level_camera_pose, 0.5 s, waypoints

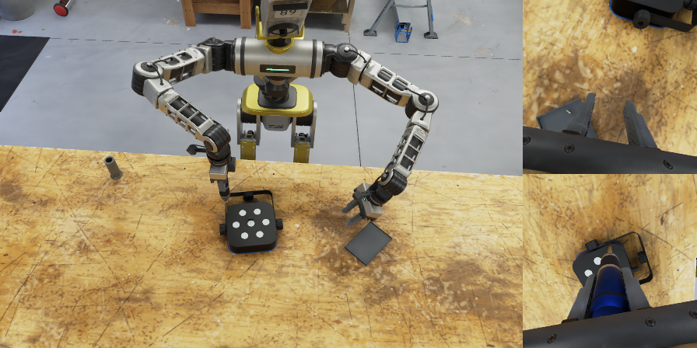R -124 1005 702, 0 100 0, 7 0 100, 34. L 285 1131 650, -50 86 -6, -11 0 99, 40. Base. Camera 1245, 0 81 59, 100 0 0
R469751426500600500507500600034 L571783413450586494489500599040 B500500500

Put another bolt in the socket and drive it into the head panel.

R469753425500600500507500600024
